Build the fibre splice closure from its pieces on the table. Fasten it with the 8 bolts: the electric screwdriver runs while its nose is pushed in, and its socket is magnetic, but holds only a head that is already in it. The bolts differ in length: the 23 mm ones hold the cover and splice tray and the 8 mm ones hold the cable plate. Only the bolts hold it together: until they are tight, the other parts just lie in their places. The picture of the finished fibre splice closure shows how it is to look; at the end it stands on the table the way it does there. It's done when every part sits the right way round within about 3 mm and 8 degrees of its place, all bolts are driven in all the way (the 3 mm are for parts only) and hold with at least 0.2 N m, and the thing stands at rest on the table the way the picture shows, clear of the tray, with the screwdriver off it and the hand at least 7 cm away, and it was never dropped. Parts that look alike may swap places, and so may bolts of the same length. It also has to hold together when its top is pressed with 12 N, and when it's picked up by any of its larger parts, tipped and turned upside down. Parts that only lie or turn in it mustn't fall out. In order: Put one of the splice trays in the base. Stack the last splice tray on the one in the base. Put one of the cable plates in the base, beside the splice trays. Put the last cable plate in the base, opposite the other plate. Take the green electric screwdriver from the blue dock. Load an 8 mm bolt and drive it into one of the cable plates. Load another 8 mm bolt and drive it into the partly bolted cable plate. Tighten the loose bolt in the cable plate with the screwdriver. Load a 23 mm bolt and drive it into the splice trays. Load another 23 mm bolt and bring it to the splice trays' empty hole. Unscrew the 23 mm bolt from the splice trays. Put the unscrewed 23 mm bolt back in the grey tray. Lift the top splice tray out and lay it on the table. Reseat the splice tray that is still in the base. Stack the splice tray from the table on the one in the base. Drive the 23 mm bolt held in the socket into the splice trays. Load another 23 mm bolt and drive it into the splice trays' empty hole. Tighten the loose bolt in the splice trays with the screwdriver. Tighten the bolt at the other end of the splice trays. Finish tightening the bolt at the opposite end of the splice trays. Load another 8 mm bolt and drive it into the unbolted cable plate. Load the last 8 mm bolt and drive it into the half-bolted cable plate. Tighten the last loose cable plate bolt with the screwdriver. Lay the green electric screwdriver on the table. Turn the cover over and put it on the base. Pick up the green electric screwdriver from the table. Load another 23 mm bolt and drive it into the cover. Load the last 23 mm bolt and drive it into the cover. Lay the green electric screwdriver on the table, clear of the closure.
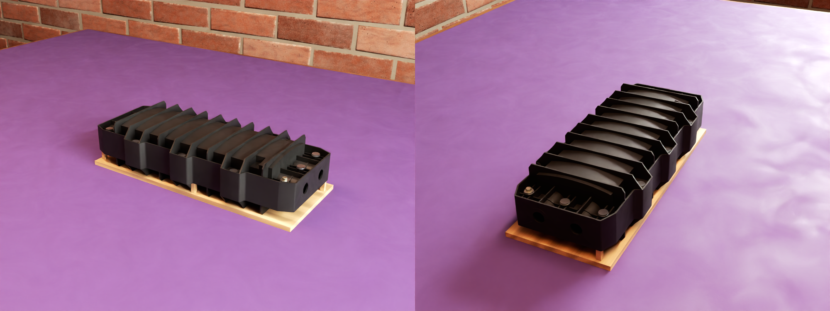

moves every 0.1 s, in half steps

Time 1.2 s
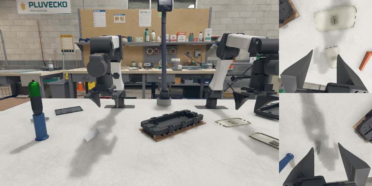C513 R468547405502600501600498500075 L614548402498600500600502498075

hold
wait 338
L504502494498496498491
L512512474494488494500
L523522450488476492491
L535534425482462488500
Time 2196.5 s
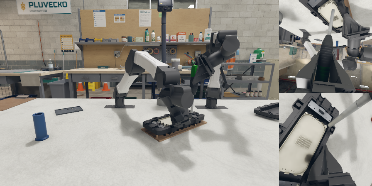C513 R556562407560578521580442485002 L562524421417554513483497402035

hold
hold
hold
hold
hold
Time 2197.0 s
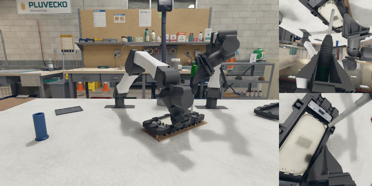C513 R556562407560578521580442485002 L562524421417554513483497402035

hold
hold
hold
hold
hold
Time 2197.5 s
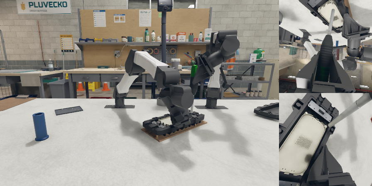C513 R556562407560578521580442485002 L562524421417554513483497402035

hold
hold
hold
hold
hold
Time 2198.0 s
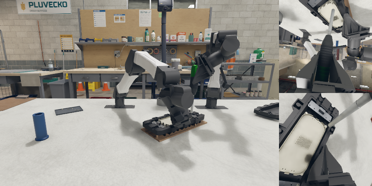C513 R556562407560578521580442485002 L562524421417554513483497402035

hold
hold
hold
hold
hold
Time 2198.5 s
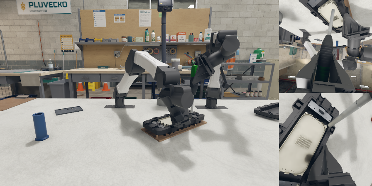C513 R556562407560578521580442485002 L562524421417554513483497402035

hold
hold
hold
hold
hold
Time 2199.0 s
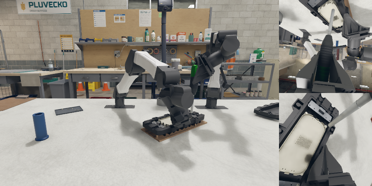C513 R556562407560578521580442485002 L562524421417554513483497402035

hold
hold
hold
hold
hold
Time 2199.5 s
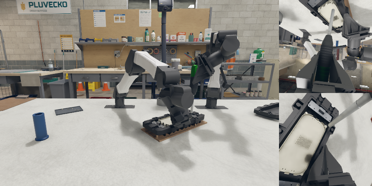C513 R556562407560578521580442485002 L562524421417554513483497402035

hold
hold
hold
hold
hold
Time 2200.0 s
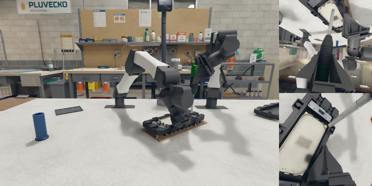C513 R556562407560578521580442485002 L562524421417554513483497402035

hold
hold
hold
hold
hold
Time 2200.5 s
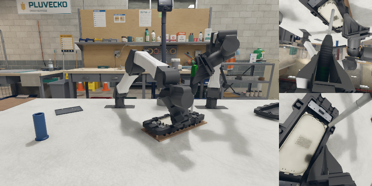C513 R556562407560578521580442485002 L562524421417554513483497402035

hold
hold
hold
hold
hold
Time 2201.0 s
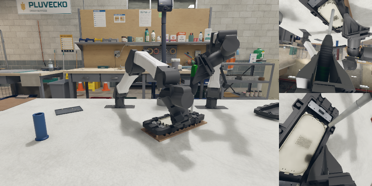C513 R556562407560578521580442485002 L562524421417554513483497402035

hold
hold
hold
hold
hold
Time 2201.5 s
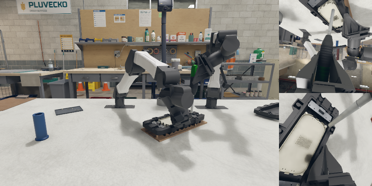C513 R556562407560578521580442485002 L562524421417554513483497402035

hold
hold
hold
hold
hold
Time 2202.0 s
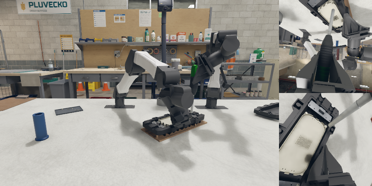C513 R556562407560578521580442485002 L562524421417554513483497402035

hold
hold
hold
hold
L490454504486502512500
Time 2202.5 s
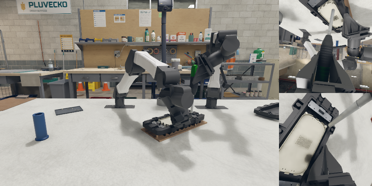C513 R556562407560578521580442485002 L562524421417554513483497402035

hold
hold
hold
hold
L490458502
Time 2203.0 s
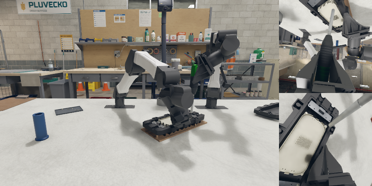C513 R556562407560578521580442485002 L562523421417554513483497402035

hold
hold
hold
hold
hold
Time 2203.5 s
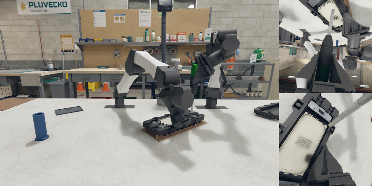C513 R556562407560578521580442485002 L562523421417554513483497402035

hold
hold
hold
hold
hold
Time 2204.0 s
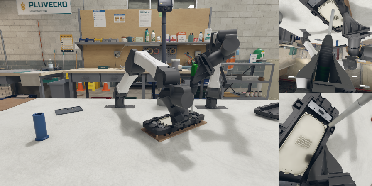C513 R556562407560578521580442485002 L562523421417554513483497402035

hold
hold
hold
hold
hold
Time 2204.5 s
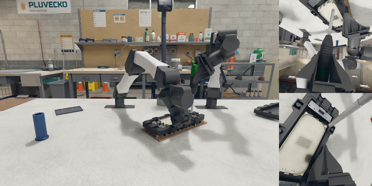C513 R556562407560578521580442485002 L562523421417554513483497402035

hold
hold
hold
hold
hold
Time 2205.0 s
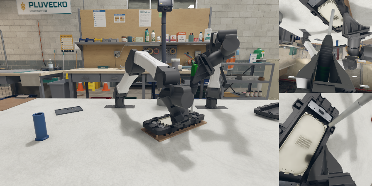C513 R556562407560578521580442485002 L562523421417554513483497402035

hold
hold
hold
hold
hold
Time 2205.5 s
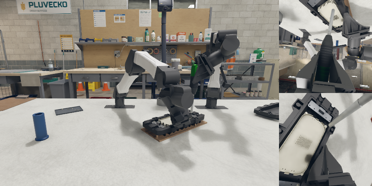C513 R556562407560578521580442485002 L562523421417554513483497402035

hold
hold
hold
hold
hold
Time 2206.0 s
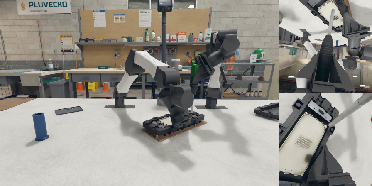C513 R556562407560578521580442485002 L562523421417554513483497402035

hold
hold
hold
hold
hold
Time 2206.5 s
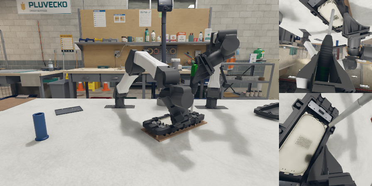C513 R556562407560578521580442485002 L562523421417554513483497402035

hold
hold
hold
hold
hold
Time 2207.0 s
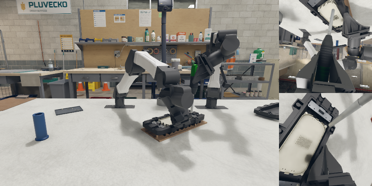C513 R556562407560578521580442485002 L562523421417554513483497402035

hold
hold
hold
hold
hold
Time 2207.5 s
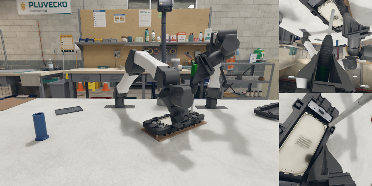C513 R556562407560578521580442485002 L562523421417554513483497402035

hold
hold
hold
hold
hold
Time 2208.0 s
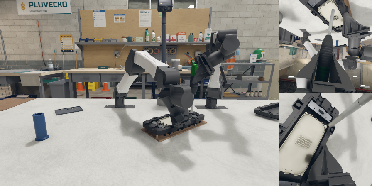C513 R556562407560578521580442485002 L562523421417554513483497402035

hold
hold
hold
hold
hold
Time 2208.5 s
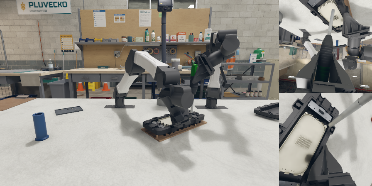C513 R556562407560578521580442485002 L562523421417554513483497402035

hold
hold
hold
hold
R480548500500500518500 L488462502490504512500
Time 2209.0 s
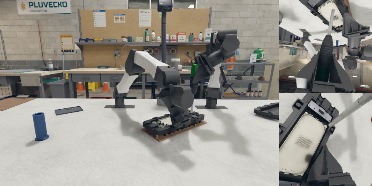C513 R556561407560578521580442485002 L562523421417554513483497402035

R484502502500500508500 L486470502498504510500
R486464504500500502505 L484470502500506510500
R486436504498498498500 L484466502
R474424500496498500506 L482462500
R456420487490498504500 L482462496
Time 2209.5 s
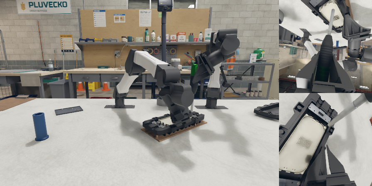C513 R555558407560577522580442484008 L562522421417555514483499402035

R424434477488502508504 L480462496
R391454468488506514500 L480466494
R363472466488508516500 L474464492494504514500
R345484467490510518500 L464458485496502520500
R334494483494510518500 L446448481498500524500
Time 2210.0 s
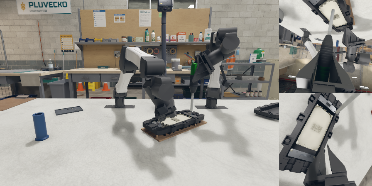C513 R537554400557581515582446481012 L561522421417554514483499402035

R334496495496508518500 L424436477499498530500
R338492505498506518505 L394422476503500536500
R342488511498506518500 L368408484507502542500
R344486521498506516500 L350396495511508544500
R341486533500506516497 L342388509515512546500
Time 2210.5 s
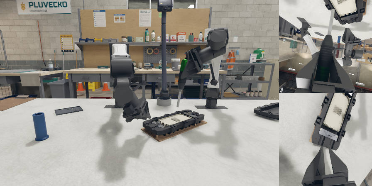C513 R508555398551585510584453473015 L546516421412545517484505401035

R343488545502504516500 L344386525517518544500
R347490551504504514500 L351386537517522542500
R353490561504504514500 L369394546515524538500
R359488573506504512500 L391404548511524534500
R364484586508502512500 L417420543505520528500
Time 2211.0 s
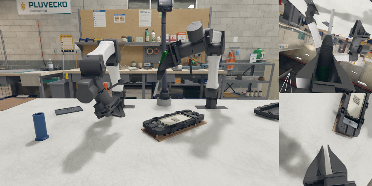C513 R481556405546588509584459464014 L524507428410531530474515405035

R368480594508502510500 L443434531500518524500
R376480602510502508500 L462442517
R382482610510502508500 L474448506
R390484616510502506500
R396486620510502506500 L482452500
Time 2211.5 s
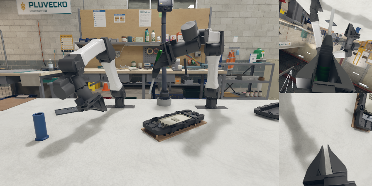C513 R458555420544589510582464455014 L520505431410529533471518406035

R394492608504502510500
R384506588494502518500
R373516570486504526500
R361524557481504532500
R345524545477506540500
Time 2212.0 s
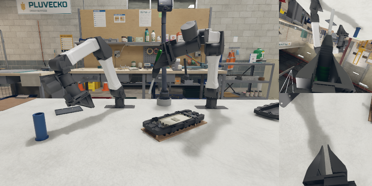C513 R440556434540592506580469448014 L520505431410529533471518406035

R329518537475506546500
R325510545479508550500
R329504557483508550500
R335498569487508550500
R343492579491508550500
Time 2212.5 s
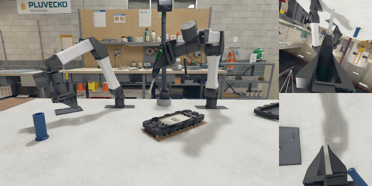C513 R411561447519598495578481441014 L520505431410529533471518406035

R350486585495508550500
R358482593499510548500
R372484600503510544500
R392494608507512538500
R414508604509512530500
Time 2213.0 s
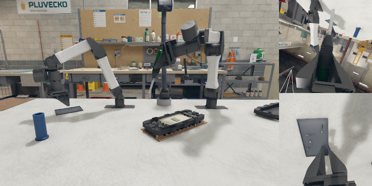C513 R391562465500600495573496432014 L520505431410529533471518406035

R434528593510510520500
R461536573510508510500
R481534548506504502500
R492530526
hold
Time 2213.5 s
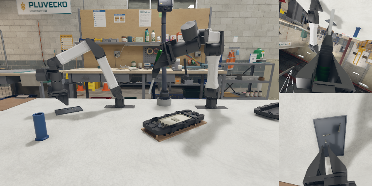C513 R386564475494600498569502427014 L520505431410529533471518406035

hold
hold
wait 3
R500522508504498496500
hold
hold
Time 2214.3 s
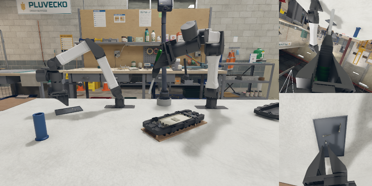C513 R386565475495600498569502428014 L520505431410529533471518406035

hold
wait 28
R498522502502500498500
R496530490498502500500
R496542482494502500500
R500552480
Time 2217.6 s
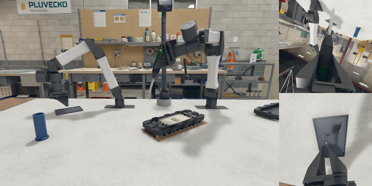C513 R385566474494600497569502428014 L520505431410528533471517406035

R504556486
R506554490496502496500
R506546494498500496500
R506538494498500496500
R508532494498500496500
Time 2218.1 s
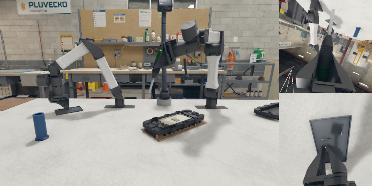C513 R386571474495600497569501428014 L520505431410528533471517406035

hold
hold
hold
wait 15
R508526494498500496496
hold
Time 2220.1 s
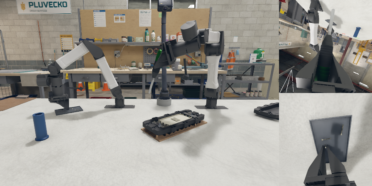C513 R386571474495600497569501428010 L520505431410528533471517406035

R508526494498500496497
hold
R508526494498500496497
hold
hold
R508526494498500496505
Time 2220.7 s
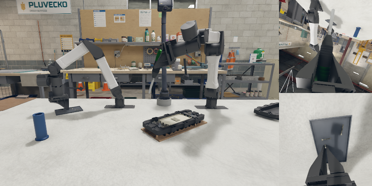C513 R386571474495600497569501428006 L520505431410528533471517406035

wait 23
R506516496
R502488498500498500500
R500468502502494502500
R498456504504484504500
R498452504504466504500
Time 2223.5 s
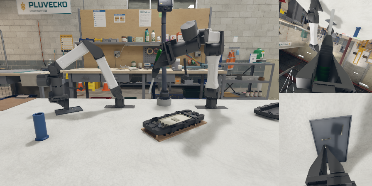C513 R387571474496600497569501428006 L520505431410528533471517406035

R498456502504436502500
R494464494506408504500
R484470478506384510500
R481476468506382514500
R491482470504406512500
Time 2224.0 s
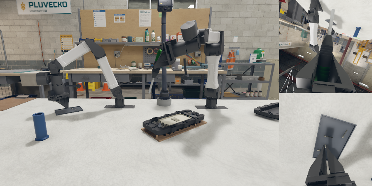C513 R386568472495600497593503464006 L520505431410528533471517406035

R498488480504436508500
hold
hold
hold
hold
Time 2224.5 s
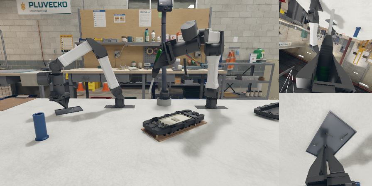C513 R386567470496600497599504488006 L520505431410528533471517406035

hold
R496490500
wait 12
R498500500500496504500
R502518500502500496500
R506530500502500490500
R508538500504500488500
R508538500504500488500
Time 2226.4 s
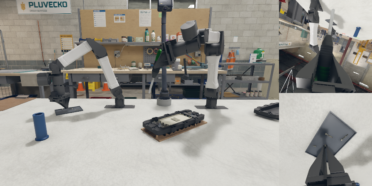C513 R387569470498600498599502489006 L520505431410528533471517406035

R506530500
hold
hold
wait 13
R500510498500500498515
R500510498500500498508
